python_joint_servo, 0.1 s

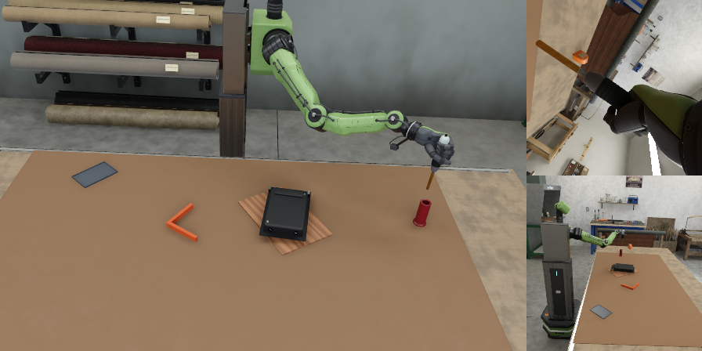R joints 41 52 61 -31 -54, 609 -738 1089, 17 -98 -6, 98 17 -5, 0, tips 35 64 103, 20 38 68, 5 37 67, -9 34 61. Torso joints 644. Base. Camera 9 -2008 1953, 1 80 -60, 100 2 4
arm.servo_j([0.719, 0.900, 1.057, -0.537, -0.945])
arm.gripper.move(0.000)
arm.move_thumb(0.035, 0.064, 0.103)
arm.move_index(0.020, 0.038, 0.068)
arm.move_middle(0.005, 0.037, 0.067)
arm.move_ring(-0.009, 0.034, 0.061)
torso.move(0.644)
base.move(0.000, 0.000, 0.000)

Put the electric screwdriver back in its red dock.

arm.servo_j([0.744, 0.901, 1.066, -0.558, -0.961])
arm.move_thumb(0.034, 0.065, 0.102)
arm.move_index(0.020, 0.045, 0.058)
arm.move_middle(0.005, 0.047, 0.059)
arm.move_ring(-0.010, 0.042, 0.054)
torso.move(0.616)
